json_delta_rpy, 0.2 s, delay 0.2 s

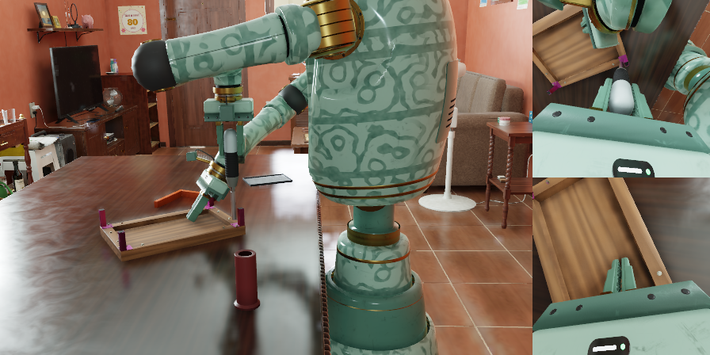R 462 63 26, 45 38 -81, 63 -77 -1, 4. L 325 98 216, 1 -2 -100, -95 -30 0, 32. Base. Camera -227 1250 483, 36 -90 -26, -93 -37 -3

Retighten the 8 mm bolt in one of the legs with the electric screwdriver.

{"right": {"grip": 0.06}, "left": {"grip": 0.21}}
